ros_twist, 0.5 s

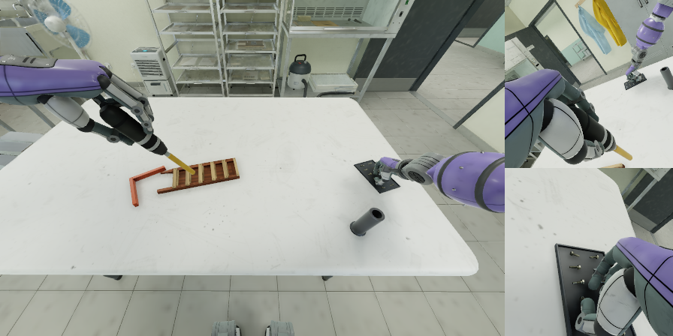R 566 -492 765, 3 -1 -100, 95 -29 4, 6, tips 18 32 106, 18 62 108, 6 43 74, -10 40 66. L 393 192 1132, 18 -33 -93, -45 81 -37, 22, tips 15 -25 125, 24 -62 125, 5 -61 126, -10 -43 56. Base. Head 0 50. Camera 164 0 1307, 64 0 -77, 0 -100 0

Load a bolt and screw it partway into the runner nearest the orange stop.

right_twist: {linear: {x: 0.001, y: 0.002, z: -0.015}, angular: {x: 0.00, y: 0.00, z: 0.00}}
right_gripper: {position: 0.006}
right_thumb: {thumb_x: 0.000, thumb_y: 0.000, thumb_z: 0.000}
right_index: {index_x: 0.000, index_y: 0.000, index_z: 0.000}
right_middle: {middle_x: 0.000, middle_y: 0.000, middle_z: 0.000}
right_ring: {ring_x: 0.000, ring_y: 0.000, ring_z: 0.000}
left_twist: {linear: {x: 0.000, y: 0.000, z: 0.000}, angular: {x: 0.00, y: 0.00, z: 0.00}}
left_gripper: {position: 0.007}
left_thumb: {thumb_x: 0.000, thumb_y: 0.000, thumb_z: 0.000}
left_index: {index_x: 0.000, index_y: 0.000, index_z: 0.000}
left_middle: {middle_x: 0.000, middle_y: 0.000, middle_z: 0.000}
left_ring: {ring_x: 0.000, ring_y: 0.000, ring_z: 0.000}
cmd_vel: {linear: {x: 0.000, y: 0.000}, angular: {z: 0.000}}
head: {pan: 0.00, tilt: 0.00}
